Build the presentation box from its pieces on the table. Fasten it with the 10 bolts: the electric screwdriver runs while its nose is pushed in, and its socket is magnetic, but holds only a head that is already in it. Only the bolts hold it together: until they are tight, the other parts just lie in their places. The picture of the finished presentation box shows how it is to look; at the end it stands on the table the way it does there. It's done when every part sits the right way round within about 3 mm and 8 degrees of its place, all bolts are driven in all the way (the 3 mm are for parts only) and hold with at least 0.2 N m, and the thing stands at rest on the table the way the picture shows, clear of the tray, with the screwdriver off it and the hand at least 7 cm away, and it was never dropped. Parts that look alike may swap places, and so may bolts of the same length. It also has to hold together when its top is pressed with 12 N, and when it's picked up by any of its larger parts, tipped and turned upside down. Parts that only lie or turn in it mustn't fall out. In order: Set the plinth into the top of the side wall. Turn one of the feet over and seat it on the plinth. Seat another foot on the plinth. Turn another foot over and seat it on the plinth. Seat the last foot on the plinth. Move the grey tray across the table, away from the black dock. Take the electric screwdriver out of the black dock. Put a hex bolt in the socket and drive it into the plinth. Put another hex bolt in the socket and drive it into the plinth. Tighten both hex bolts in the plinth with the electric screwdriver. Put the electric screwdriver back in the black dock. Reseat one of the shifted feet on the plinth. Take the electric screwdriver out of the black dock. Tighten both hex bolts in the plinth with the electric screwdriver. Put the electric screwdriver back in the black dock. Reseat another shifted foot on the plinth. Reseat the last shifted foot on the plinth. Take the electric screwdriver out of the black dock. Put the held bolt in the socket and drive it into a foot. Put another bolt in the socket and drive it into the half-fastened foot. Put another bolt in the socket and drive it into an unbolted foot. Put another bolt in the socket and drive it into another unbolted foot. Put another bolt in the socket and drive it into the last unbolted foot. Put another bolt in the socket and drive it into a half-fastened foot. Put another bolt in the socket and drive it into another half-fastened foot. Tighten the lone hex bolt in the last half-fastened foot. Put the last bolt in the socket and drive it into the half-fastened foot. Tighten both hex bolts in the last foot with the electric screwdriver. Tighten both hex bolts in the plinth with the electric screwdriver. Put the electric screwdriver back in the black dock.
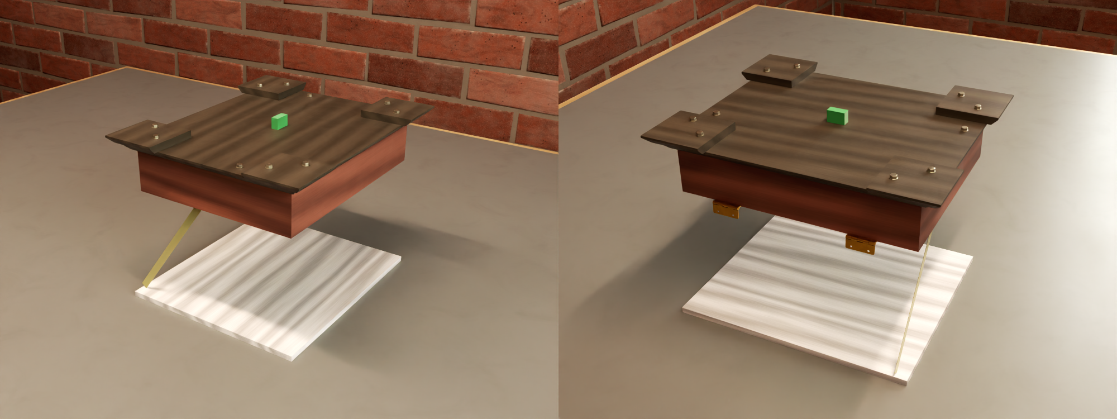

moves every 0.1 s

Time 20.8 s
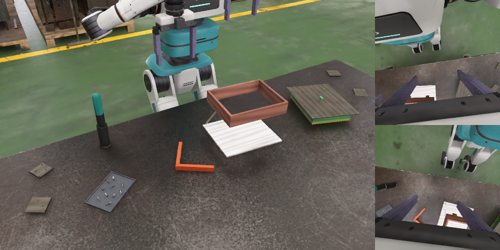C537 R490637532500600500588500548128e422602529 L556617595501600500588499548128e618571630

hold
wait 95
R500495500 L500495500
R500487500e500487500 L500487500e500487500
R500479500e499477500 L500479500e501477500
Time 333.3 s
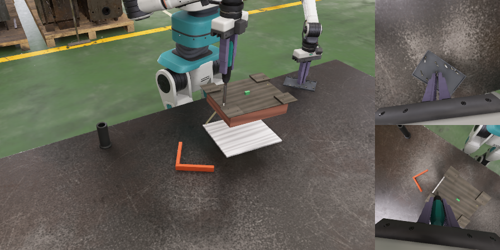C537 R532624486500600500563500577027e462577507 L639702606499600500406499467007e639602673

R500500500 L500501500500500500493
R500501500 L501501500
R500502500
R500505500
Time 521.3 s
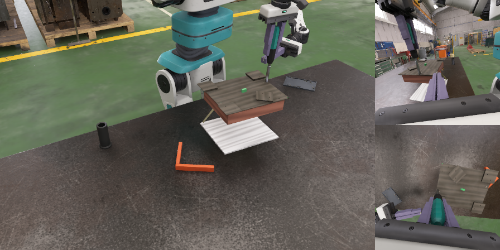C537 R575628528497600507410500456027e503555519 L578650559427514433433500574002e630627678

hold
hold
hold
hold
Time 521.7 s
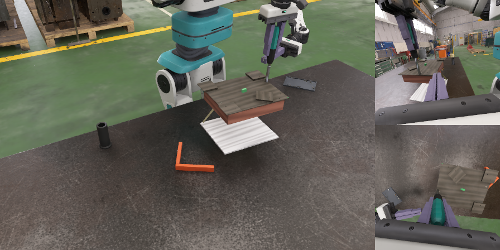C537 R575628528497600507410500456027e502555519 L578650559427514433433500574002e630627678

hold
hold
hold
hold
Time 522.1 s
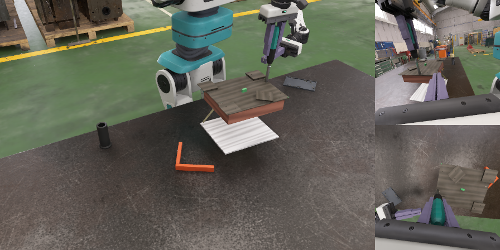C537 R575628528496600507410500456027e503555519 L578650559427514433433500574002e630627678

hold
hold
hold
hold
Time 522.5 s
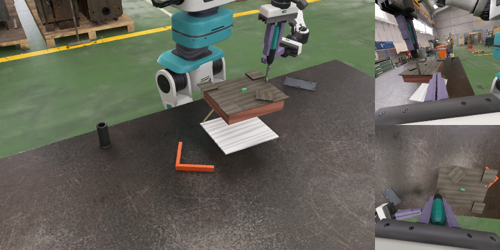C537 R575628528496600507410500456027e503555519 L578650559427514433433500574002e630627678

hold
hold
hold
hold
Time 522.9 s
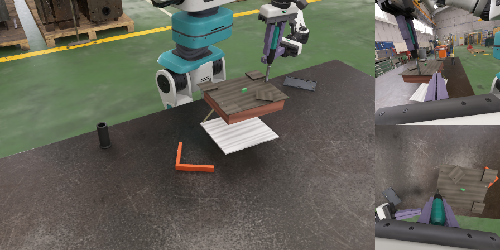C537 R575628528496600507410500456027e503555519 L578650559427514433433500574002e630627678

hold
hold
hold
hold
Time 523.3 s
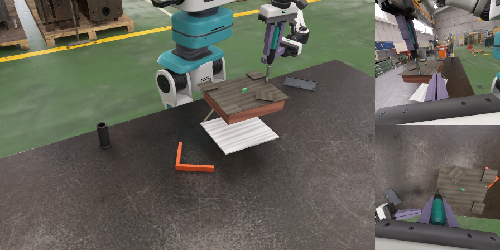C537 R575628528497600507410500456027e503555519 L578650559427514433433500574002e630627678

hold
hold
hold
hold
